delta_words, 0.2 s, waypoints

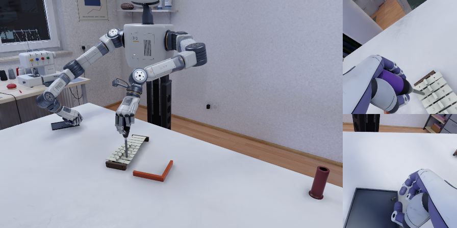R -559 602 1302, -4 95 32, 99 0 13, 7, tips 17 32 107, 18 63 108, 6 43 75, -10 40 66, -21 39 59. L -188 447 920, 1 100 -1, 35 0 93, 27, tips 14 -23 124, 24 -65 125, 6 -65 125, -10 -44 56, -22 -42 51. Base. Camera 617, 0 38 93, 100 -1 0

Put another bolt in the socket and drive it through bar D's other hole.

R up 1 close 1t501500500i500499500m500500500r500500500l500500500 L down 2 near 3 tipaway 0 close 15t503465487i497516494m501513495r500500500l500500501 B500500500
